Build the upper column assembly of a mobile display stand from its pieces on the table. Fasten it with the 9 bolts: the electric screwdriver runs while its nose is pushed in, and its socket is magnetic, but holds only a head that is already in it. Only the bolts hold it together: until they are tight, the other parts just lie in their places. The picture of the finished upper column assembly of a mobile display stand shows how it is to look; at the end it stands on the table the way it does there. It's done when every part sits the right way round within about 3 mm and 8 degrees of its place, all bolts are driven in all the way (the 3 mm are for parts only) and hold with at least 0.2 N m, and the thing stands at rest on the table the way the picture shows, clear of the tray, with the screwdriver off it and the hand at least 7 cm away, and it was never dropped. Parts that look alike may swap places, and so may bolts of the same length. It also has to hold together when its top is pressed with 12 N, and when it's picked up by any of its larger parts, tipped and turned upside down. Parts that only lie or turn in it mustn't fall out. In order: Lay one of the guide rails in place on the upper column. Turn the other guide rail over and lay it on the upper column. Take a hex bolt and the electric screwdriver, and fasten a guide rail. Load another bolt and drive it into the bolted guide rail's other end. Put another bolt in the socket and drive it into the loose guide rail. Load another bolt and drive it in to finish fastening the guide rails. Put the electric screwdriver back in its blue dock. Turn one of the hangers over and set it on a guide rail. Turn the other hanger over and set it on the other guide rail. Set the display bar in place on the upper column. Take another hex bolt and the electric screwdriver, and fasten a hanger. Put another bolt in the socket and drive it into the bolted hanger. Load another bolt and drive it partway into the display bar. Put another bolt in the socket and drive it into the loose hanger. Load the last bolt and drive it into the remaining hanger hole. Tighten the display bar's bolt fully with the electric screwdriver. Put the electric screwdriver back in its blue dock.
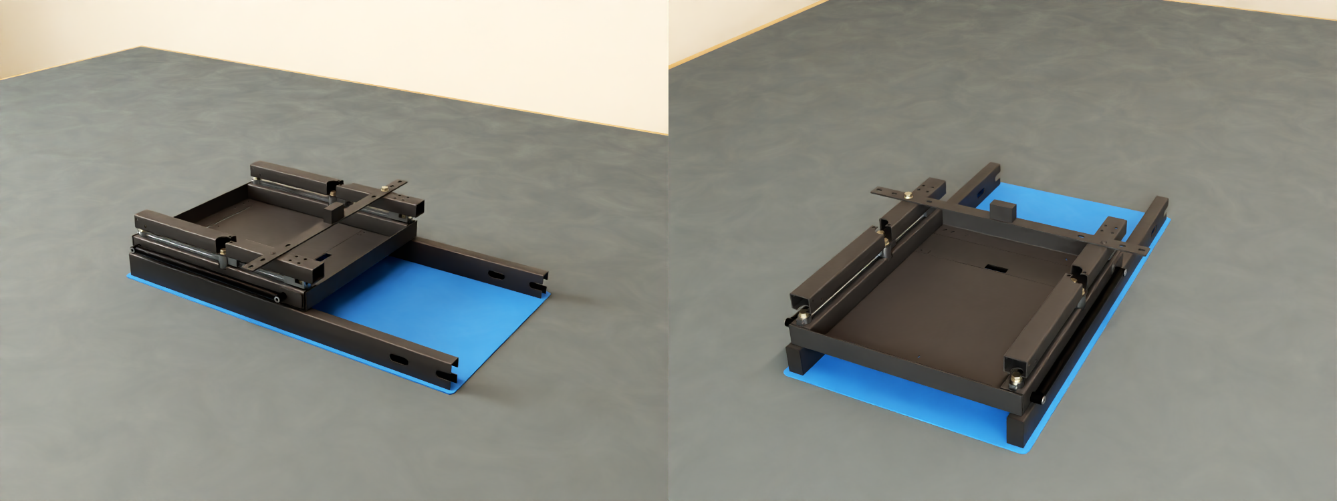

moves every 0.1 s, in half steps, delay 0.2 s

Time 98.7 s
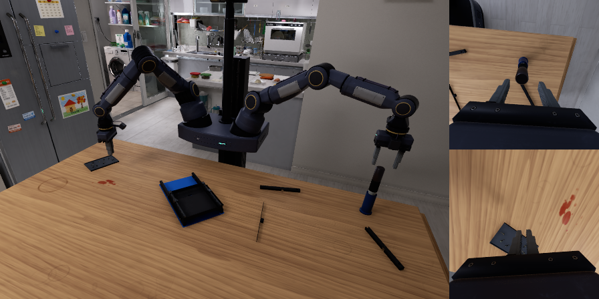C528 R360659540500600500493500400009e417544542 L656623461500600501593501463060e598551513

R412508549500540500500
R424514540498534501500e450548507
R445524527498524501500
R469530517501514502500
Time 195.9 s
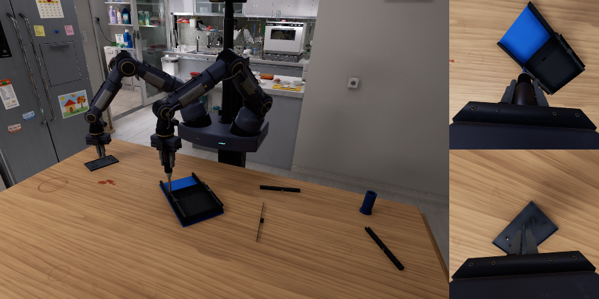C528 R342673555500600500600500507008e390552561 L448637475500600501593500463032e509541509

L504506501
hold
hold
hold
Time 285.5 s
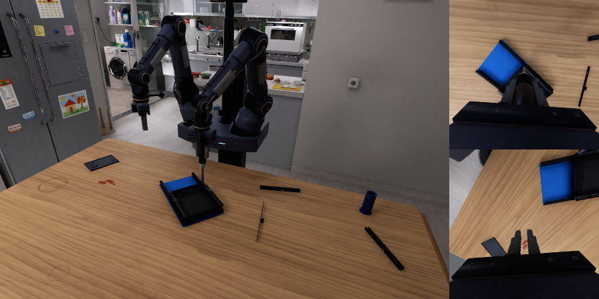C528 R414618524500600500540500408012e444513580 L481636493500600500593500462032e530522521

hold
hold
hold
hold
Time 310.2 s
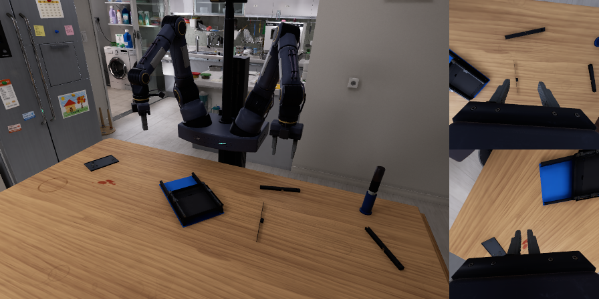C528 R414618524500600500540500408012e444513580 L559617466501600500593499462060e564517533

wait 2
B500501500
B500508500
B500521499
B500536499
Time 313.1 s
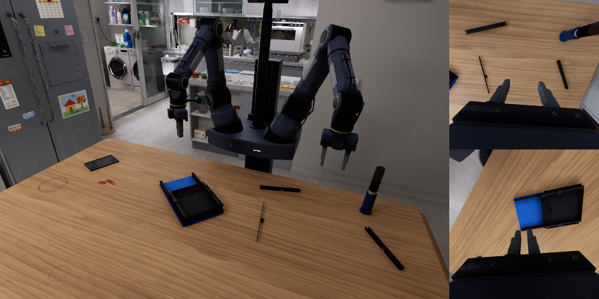C528 R457618507500600500539500408012e487513563 L601618448500600500593500463060e606517515

L566550469500478500500
L575554464498476501500
L578556461498474501500
L578558461498474499500
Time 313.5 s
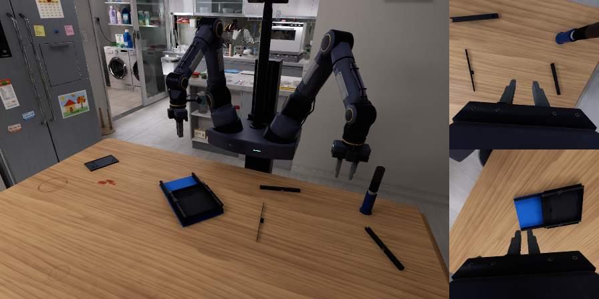C528 R457618507500600500539500408012e487513563 L614628441500600501597500477035e606523503

L577560457499474498500
L575562458500474500500
L573562456498474501500
L570560459498476499500
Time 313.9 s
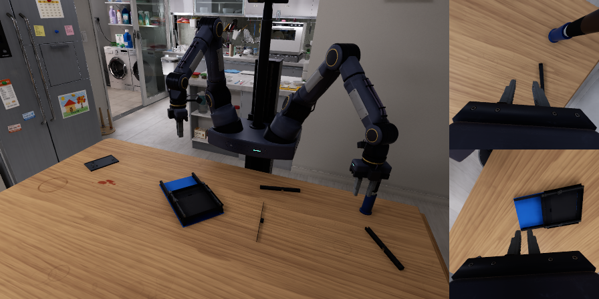C528 R457618507500600500539500408012e487513563 L628640433500600501600500493035e607530493

L559558467498480499500
L547560474500484500500
L531560483500488500500
L514558492
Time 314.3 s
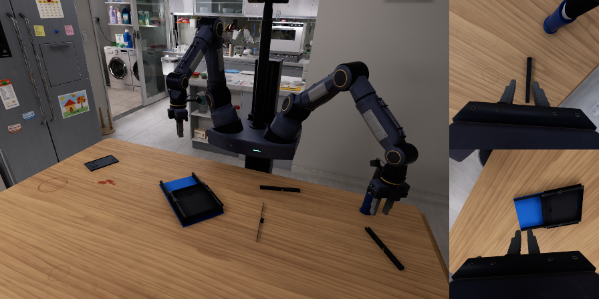C528 R457618507500600500539500408012e487513563 L642653425500600500600500509035e613544482

L504546499498498499500
L501534502
L499518504
L499506502
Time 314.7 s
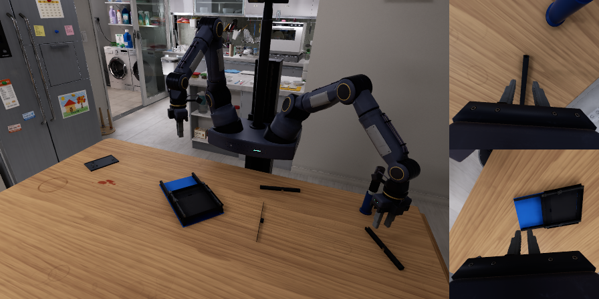C528 R457618507500600500539500408012e487513563 L645664423500600501599500514035e616554476

hold
L499498502
L499498502
hold
hold
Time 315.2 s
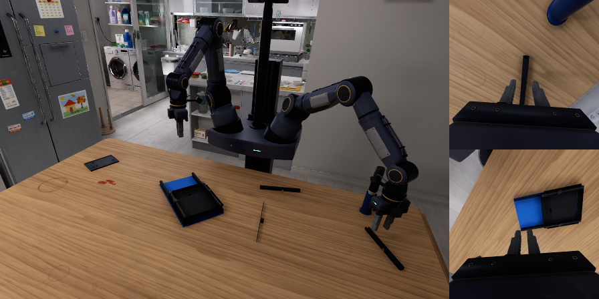C528 R457618507500600500539500408012e487513563 L645666423500600500599500514035e616556475

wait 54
L499500502
L499506498
L499516496
L502526491
L502536491
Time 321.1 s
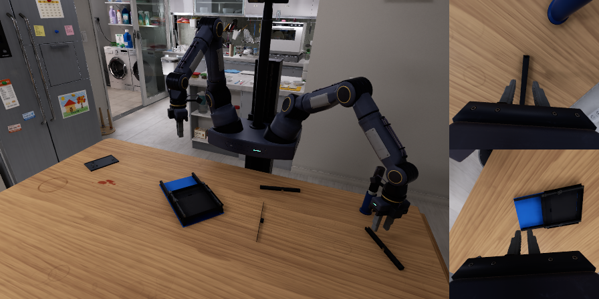C528 R457618507500600500539500408012e487513563 L645668423500600500599500514035e616557475

L502540491500498500500
L500538494
L501530496
L500522500
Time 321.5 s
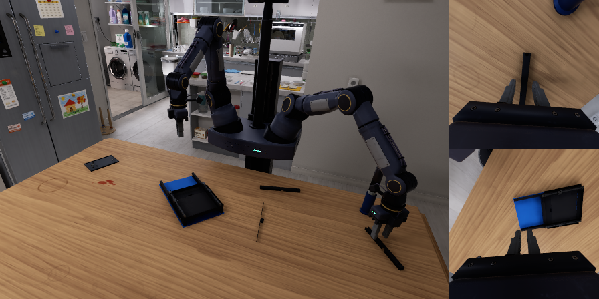C528 R457618507500600500539500408012e487513563 L645675421500600501599500514035e617563472

L501512502
L501504502
L498500501
hold
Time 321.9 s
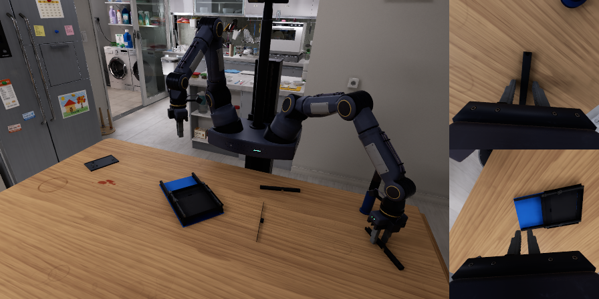C528 R457618507500600500539500408012e487513563 L646679420500600500599500514035e618567471

L499498502
L499498502500500500465
hold
hold
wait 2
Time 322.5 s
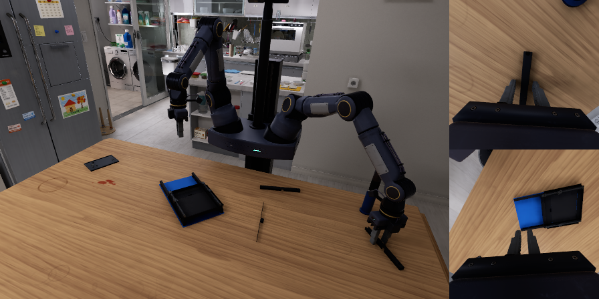C528 R457618507500600500539500408012e487513563 L645680420500600501599500514034e617567471

hold
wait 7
R499500502500500500522
R504500499496496493500 L501488502
R513502494491492484500 L499476504
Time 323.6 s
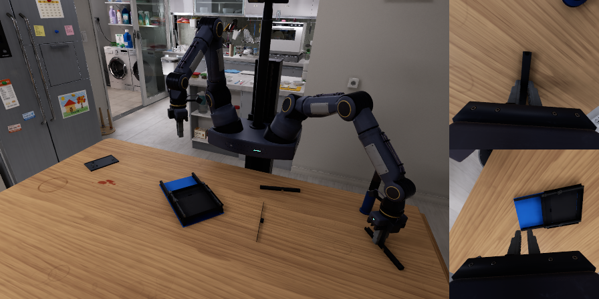C528 R457618507500600500539500408012e487513563 L645680420500600501599500514015e617567471

R527506486483484469500 L499454504
R542510478477474455500 L499434502
R548510470468470447500 L491424507499502502500
R552508464460468441500 L477424515502502508500
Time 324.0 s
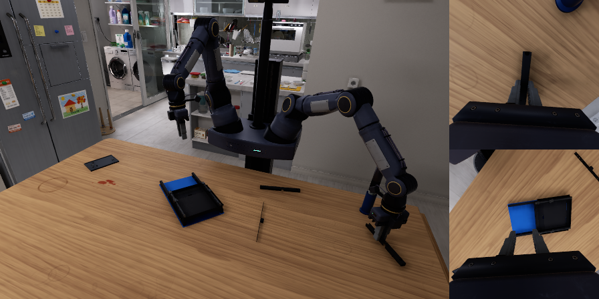C528 R462619504520598491547482414034e479514564 L646672420500600500599500514015e617562473

R554504464454468440500 L454436530505506517500
R552502462450470439500 L430450539507508525500
R550502463446476441500e433550440 L410462548509510531500
R548500465442480444500 L400468551510512535500
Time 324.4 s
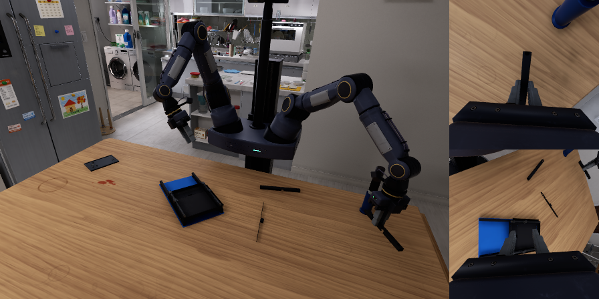C528 R472621497556579476550444433034e469517560 L639660424492600502599508512015e616553477

R548498465440482444500 L397466554509512539500
R547496468440486444500 L397464556509512539500e504476520
R550496469444488449500 L396464557511512538500
R550496471455490459500 L394466553511512538500
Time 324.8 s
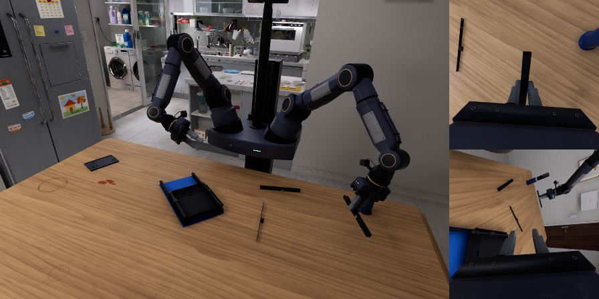C528 R482621490585537463527409470034e455529548 L619653434468594510595531505015e618545483

R555496474467492470500 L394464553511512538500
R554498476482496482500 L399464554509512539500
R547498482491498492500 L397462556509512539500
R537500490 L397462554507510540500
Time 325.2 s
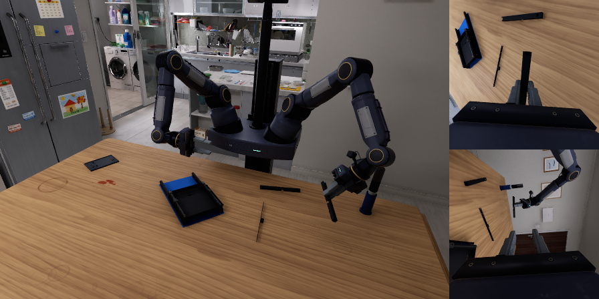C528 R492620484593503463502400499034e445546537 L597646445446582521584555500015e618541486

R520498496 L398462552505508540500
L400462551505508540500
R502498501 L400462551503506541500
R501500502 L396462552503506541500
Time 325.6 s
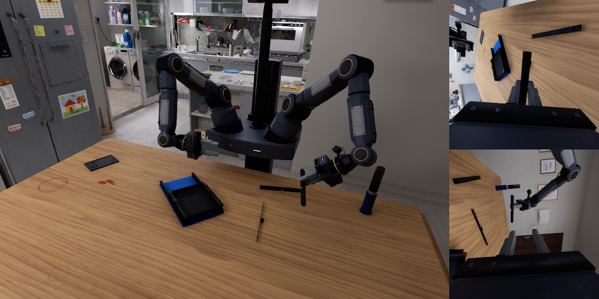C528 R499620481593500463500400501034e446548533 L574637457426560529563578498015e620540489

L398462552503504541500
L400460551503504541500
L402462551503504541500
L403462553503506541500
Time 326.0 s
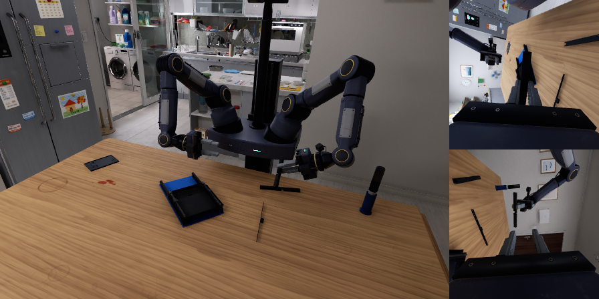C528 R499620481593500463500400501034e446548533 L555630466414539533541591498015e620541488

L403464553503506539500
L404466550502504537500
L409472545502502530500
L414480541502502522500e471538463
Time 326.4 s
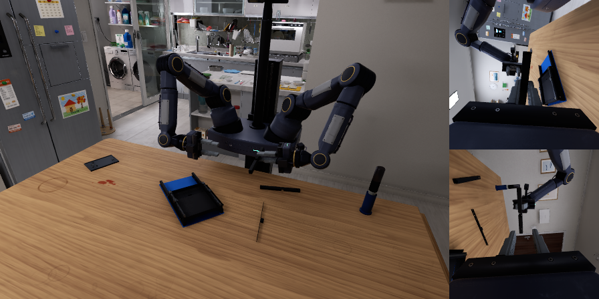C528 R499620481593500463500400501034e446548533 L535623477408514537514599499015e620547483

L418490540501502512500
L425496536
L442500529
L462500519
